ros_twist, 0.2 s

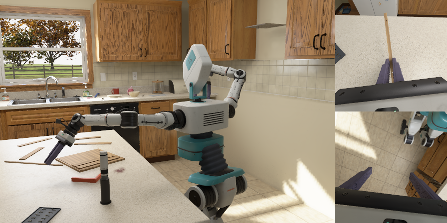R 382 -334 312, 0 0 -100, 1 100 0, 128. L 238 868 108, -1 67 -74, 100 3 2, 10. Base. Camera -1280 1255 594, 79 -59 -16, -60 -80 -1

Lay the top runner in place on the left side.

right_twist: {linear: {x: 0.000, y: 0.000, z: 0.000}, angular: {x: 0.00, y: 0.00, z: 0.00}}
right_gripper: {position: 0.128}
left_twist: {linear: {x: 0.020, y: -0.063, z: 0.131}, angular: {x: 0.87, y: 0.07, z: -0.50}}
left_gripper: {position: 0.000}
cmd_vel: {linear: {x: 0.000, y: 0.000}, angular: {z: 0.00}}
